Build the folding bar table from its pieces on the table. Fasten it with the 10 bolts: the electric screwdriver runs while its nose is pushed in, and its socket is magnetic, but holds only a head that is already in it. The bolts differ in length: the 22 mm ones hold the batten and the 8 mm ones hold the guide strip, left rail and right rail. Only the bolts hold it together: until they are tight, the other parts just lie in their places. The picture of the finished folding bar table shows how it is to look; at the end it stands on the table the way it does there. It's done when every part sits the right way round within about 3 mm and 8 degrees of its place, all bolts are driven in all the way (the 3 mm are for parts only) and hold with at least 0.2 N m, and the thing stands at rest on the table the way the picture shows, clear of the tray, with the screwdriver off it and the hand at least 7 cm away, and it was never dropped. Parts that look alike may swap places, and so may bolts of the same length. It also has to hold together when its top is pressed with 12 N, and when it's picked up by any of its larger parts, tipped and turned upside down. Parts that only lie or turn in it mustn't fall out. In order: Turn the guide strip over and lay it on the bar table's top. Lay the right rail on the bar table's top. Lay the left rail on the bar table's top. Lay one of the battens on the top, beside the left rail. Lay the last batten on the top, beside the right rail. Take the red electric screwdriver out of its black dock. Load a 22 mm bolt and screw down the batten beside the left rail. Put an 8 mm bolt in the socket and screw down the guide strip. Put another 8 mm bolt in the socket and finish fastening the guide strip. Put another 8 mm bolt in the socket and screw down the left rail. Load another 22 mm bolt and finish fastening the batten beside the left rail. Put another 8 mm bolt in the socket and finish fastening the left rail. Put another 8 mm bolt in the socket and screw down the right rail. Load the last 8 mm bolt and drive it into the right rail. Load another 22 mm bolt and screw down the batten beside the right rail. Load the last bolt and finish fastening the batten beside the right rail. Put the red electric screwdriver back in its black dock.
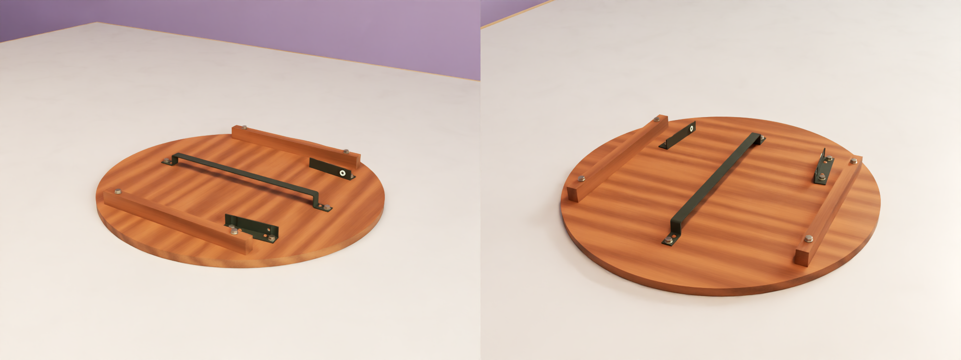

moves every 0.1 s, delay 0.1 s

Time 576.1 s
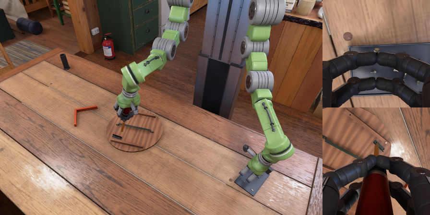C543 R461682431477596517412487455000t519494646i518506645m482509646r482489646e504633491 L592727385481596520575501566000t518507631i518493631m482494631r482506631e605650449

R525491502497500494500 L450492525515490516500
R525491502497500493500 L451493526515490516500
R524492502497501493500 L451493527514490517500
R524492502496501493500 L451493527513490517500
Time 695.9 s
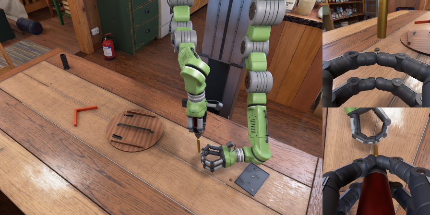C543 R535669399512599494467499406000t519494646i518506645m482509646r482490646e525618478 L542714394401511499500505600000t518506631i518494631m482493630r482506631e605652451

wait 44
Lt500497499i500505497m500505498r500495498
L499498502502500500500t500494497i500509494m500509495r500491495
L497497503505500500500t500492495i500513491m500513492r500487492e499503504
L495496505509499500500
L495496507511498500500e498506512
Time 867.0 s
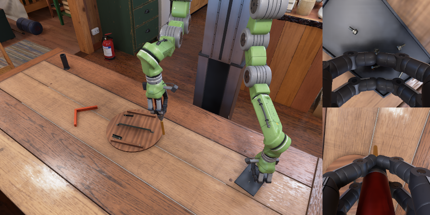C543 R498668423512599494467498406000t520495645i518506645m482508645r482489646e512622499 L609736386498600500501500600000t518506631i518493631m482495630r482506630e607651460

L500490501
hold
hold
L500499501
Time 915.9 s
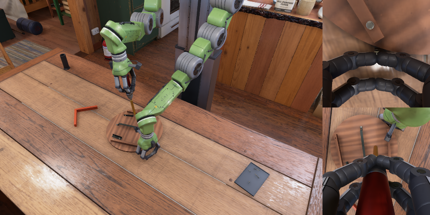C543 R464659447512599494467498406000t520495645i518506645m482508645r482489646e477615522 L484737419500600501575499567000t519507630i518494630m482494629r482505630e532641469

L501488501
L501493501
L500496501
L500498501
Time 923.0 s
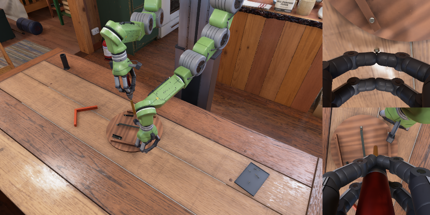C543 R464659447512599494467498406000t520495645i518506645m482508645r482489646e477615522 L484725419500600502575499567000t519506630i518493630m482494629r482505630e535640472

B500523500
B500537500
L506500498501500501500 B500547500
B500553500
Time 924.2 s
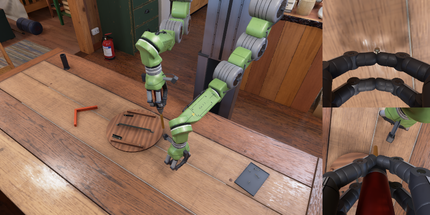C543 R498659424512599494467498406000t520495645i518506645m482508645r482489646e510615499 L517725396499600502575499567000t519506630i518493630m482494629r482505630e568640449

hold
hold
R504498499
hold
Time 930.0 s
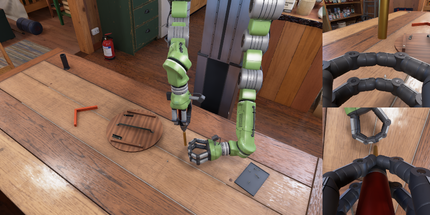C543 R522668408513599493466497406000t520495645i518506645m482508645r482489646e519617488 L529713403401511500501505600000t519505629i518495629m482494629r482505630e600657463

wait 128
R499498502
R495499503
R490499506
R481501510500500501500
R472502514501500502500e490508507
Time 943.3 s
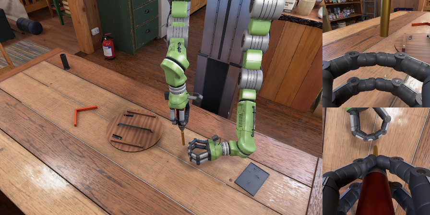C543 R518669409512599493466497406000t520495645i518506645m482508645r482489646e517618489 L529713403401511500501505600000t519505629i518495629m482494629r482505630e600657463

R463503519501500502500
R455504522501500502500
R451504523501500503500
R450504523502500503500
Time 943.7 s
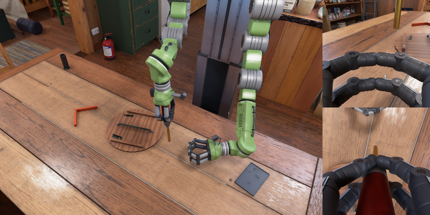C543 R503671416510599494466497406000t520495645i518506645m482508645r482489646e513621493 L529713403401511500501505600000t519505629i518495629m482494629r482505630e601657463

R449504524502500503500
R449505524502500503500
R449504524501500503500
R450503525501500503500
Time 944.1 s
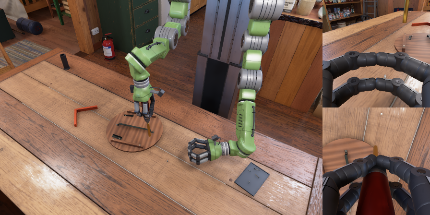C543 R481673425506600496467498406000t520495645i518506645m482508645r482489646e506622497 L529713403401511500501505600000t519505629i518495629m482494629r482505630e601657463

R451503524501500503500
R453503523502500503500e482506503
R459503519 Le499498498
R467503515501500502500
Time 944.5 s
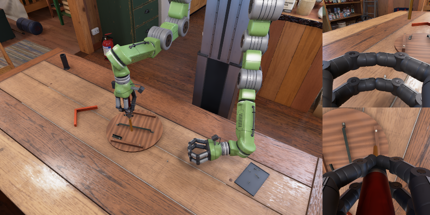C543 R459676435503600498467499406000t520495645i518506645m482508645r482489646e497625500 L529713403401511500500505600000t519505629i518495629m482494629r482505630e601658463

R477501510
R487500507500500502500
R494498504
hold
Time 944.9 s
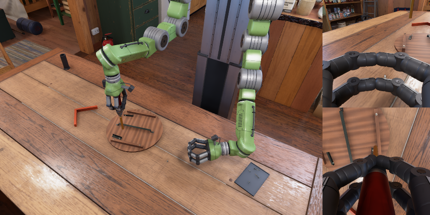C543 R452676438501600499467499406000t520495645i518506645m482508645r482489646e494625501 L528713403401511500501505600000t519505629i518495629m482494629r482505630e600657463

hold
hold
hold
hold
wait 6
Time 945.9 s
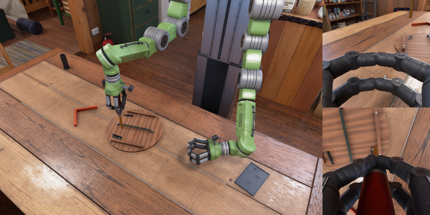C543 R452676438500600499467499406000t520495645i518506645m482508645r482489646e494625501 L529713403401511500501505600000t519505629i518495629m482494629r482505630e601657463

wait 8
L499500501499501497500t500499499i500503498m500504498r500496498
L498501502497502495500t500504500i500497500m500498500r500503500
L494503503495505490500t500508501i500492501m500493501r500508501
L491505505494507486500t500508501i500491502m500493501r500508501
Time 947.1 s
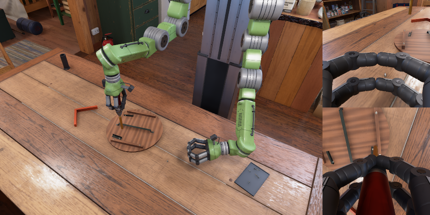C543 R452676438500600499467499406000t520495645i518506645m482508645r482489646e494625501 L528714404401516502503508600000t519508630i518494629m482493630r482507630e600657463

L487505504491510480500
L485508506490512476500
L483508505489513473500i500499500
L483510507488513472500
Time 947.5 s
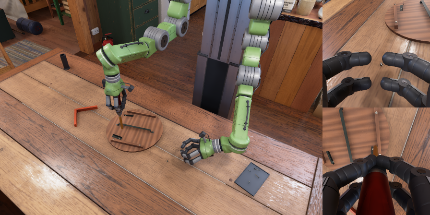C543 R452676438500600499467499406000t520495645i518506645m482508645r482489646e494625501 L522718406411544512521516596012t519514631i518486631m482486631r482514631e598654464

L482509507487514472500
L482509507487514472500
L481510506488514471500
L482511507488514471500
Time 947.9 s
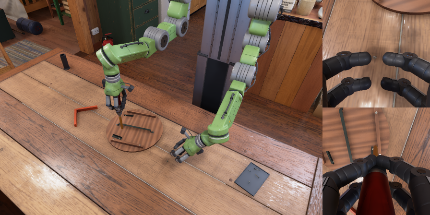C543 R452676438500600499467499406000t520495645i518506645m482508645r482489646e494625501 L514724409444581517550518585012t519515631i518486631m482486631r482514631e588649461

L481510507488514472500
L482511508488513472500
L484511507489512475500
L487512507490510479500
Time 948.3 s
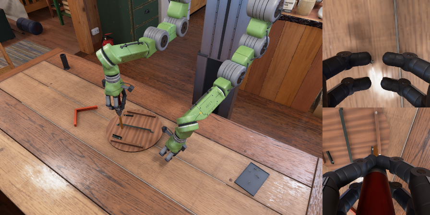C543 R452676438500600499467499406000t520495645i518506645m482508645r482489646e494625501 L508729411477597510568508572012t519514631i518486631m482486631r482514631e577644457

L490511505492508484500
L494509504494505489500
L498506503497503494500
L500505502
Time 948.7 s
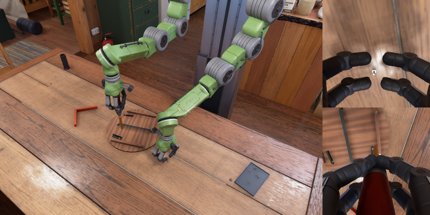C543 R452676438500600498467499406000t520495645i518506645m482508645r482489646e495625501 L505734412499600502576499565012t519514631i518486631m482486631r482514631e561640454

hold
hold
hold
hold
hold
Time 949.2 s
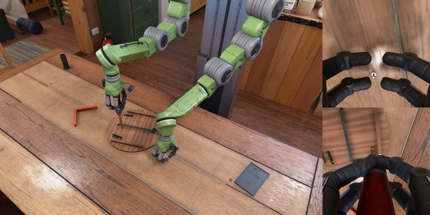C543 R452676438500600499467499406000t520495645i518506645m482508645r482489646e494625501 L504735412499600502577499564012t519514631i518486631m482486631r482514631e561639454

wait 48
L501500500
L501502499
L501504498
L501505499
L501506499
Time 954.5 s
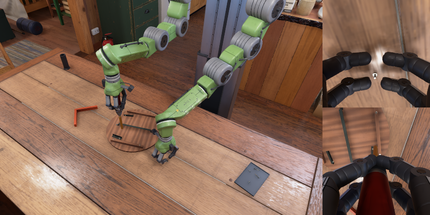C543 R452676438500600499467499406000t520495645i518506645m482508645r482489646e494625501 L504736412500600502577499564012t519514631i518486631m482486631r482514631e559639453

L501505500
L501503500
L501502501
hold
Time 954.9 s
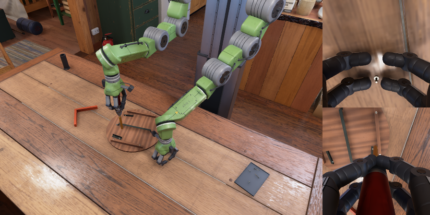C543 R452676438500600499467499406000t520495645i518506645m482508645r482489646e495625501 L504738411499600502577499564012t519514631i518486631m482486631r482514631e558639452

hold
L502499501
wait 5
Lt500496500i500503500m500503500r500496500
Lt500494500i500505500m500505500r500495500
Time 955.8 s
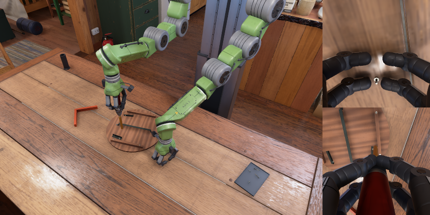C543 R452676438500600499467499406000t520495645i518506645m482508645r482489646e494625501 L504739411499600502577499564012t519514631i518486631m482486631r482514631e558639452

Li500505500m500505500r500495500
Lt500496500i500505500m500505500r500495500
Lt500497500i500505500m500505500r500495500
Lt500496500i500505500m500500499r500499500
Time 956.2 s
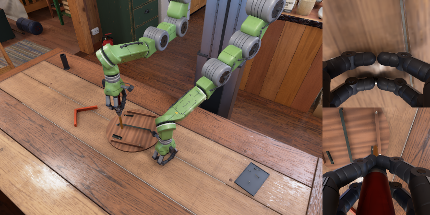C543 R452676438500600499467499406000t520495645i518506645m482508645r482489646e494625501 L504739411499600502577499564000t519508631i518492631m482491631r482508631e558639452

Lt500501499i500501499m500502498r500498498
Lt500499498i500503497m500505497r500495496
Lr500495497
hold
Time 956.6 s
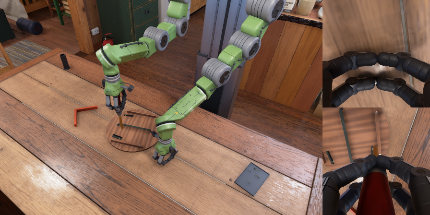C543 R452676438500600499467499406000t520495645i518506645m482508645r482489646e494625501 L504739411499600502577499564000t519507630i518494630m482491631r482508631e558639452

hold
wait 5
L501498501
L501496501
L502494501
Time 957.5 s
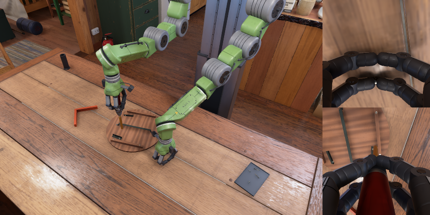C543 R452676438500600499467499406000t520495645i518506645m482508645r482489646e494625501 L504739411499600502577499564000t519507630i518494630m482492631r482508631e558639452

L503493502501499502500
L506493503503497505500
L510493505507494509500
L515493507510492513500
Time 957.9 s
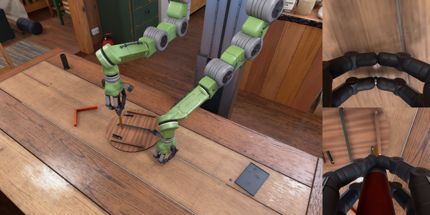C543 R452676438501600499467499406000t520495645i518506645m482508645r482489646e494625501 L505736412495600505575501566000t519507630i518494630m482492631r482508631e562640453

L518494509513489518500
L522495511516487522500
L524496512518485525500
L524496512519484527500
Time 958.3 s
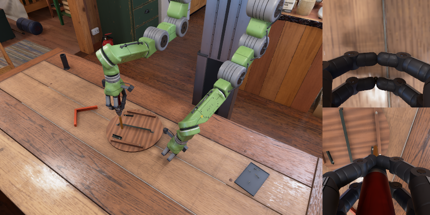C543 R452676438500600499467499406000t520495645i518506645m482508645r482489646e494625501 L513733417462590522559505580000t519507630i518494630m482492631r482508631e582647459

L523497511518484526500
L521498511516486524500
L517500510514488520500
L513502507511491516500
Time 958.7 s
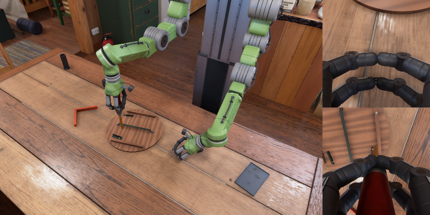C543 R452676438500600499467499406000t520495645i518506645m482508645r482489646e494625501 L520732421431566529540502591000t519507630i518494630m482492631r482508631e593652464

L510503505508494511500
L506504504504496506500
L503505502502498503500
L501505502
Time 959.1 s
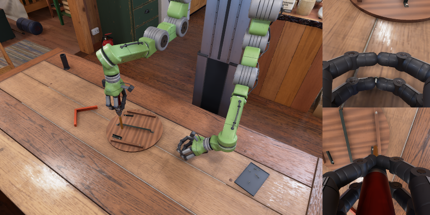C543 R452676438500600499467499406000t520495645i518506645m482508645r482489646e494625501 L523734422422556529534499594000t519507630i518494630m482492631r482507630e595654464

L501503501
L501502501
hold
hold
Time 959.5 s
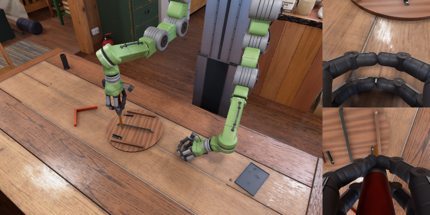C543 R452676438500600499467499406000t520495645i518506645m482508645r482489646e494625501 L523735422422555529534499594000t519507630i518494630m482492631r482507630e595654463

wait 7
Lt499500500i500500499m500502498r500498498
Lt500504500i500496500m500498499r500502499
Lt500506501i500493501m500495500r500506500
Lt500506501i500493501m500494500r500507501
Lr500506501
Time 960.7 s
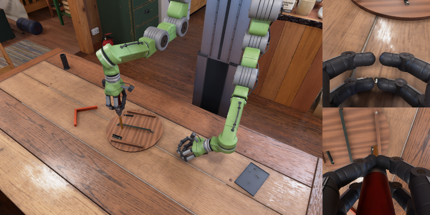C543 R452676438500600499467499406000t520495645i518506645m482508645r482489646e494625501 L523735422422556529534499594006t519512630i518490630m482489630r482511630e595654463

Lr500502500
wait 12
Lt500497500i500501500m500501500r500499500
L500498501t500498499i500502499r500498499
L500496501t500494497i500508496m500507496r500492496
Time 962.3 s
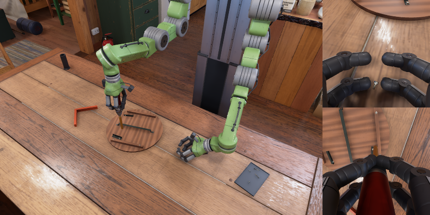C543 R452676438500600499467499406000t520495645i518506645m482508645r482489646e494625501 L523735422422556529534499594010t518513631i518486630m482486630r482514630e595654463

L501493501499500499500t500491494i500514492m500514492r500486492
L501491501499500498500t500488493i500518489m500518489r500482489
L503491500498500494500i500513493m500513493r500487493
L505491499496501489500t500504504i500495505m500496505r500504505
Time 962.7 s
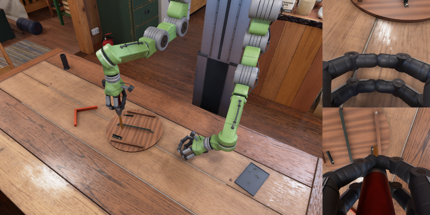C543 R452676438500600499467499406000t520495645i518506645m482508645r482489646e494625501 L523732422424559528534499594000t518506627i518495627m482494626r482505626e596653466

L507492498493501482500r500505505
L508494498491500476500i500495503m500496503
L510497497490500472500e496492510
L511500497488500469500r500501500
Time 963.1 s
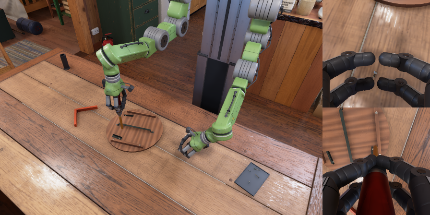C543 R452676438500600499467499406000t520495645i518506645m482508645r482489646e494625501 L526730421443579522534499594004t518510631i518490630m482490631r482510631e596650470

L511501496488500468500
L511502496489500469500
L509503496491500475500
L507504499493500481500
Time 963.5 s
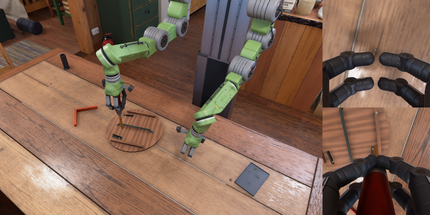C543 R452676438500600499467499406000t520495645i518506645m482508645r482489646e494625501 L532732419486599506534499594005t518511631i518490630m482490631r482510631e590646470

L505503500495500487500
L504502500497500492500
hold
L501500501
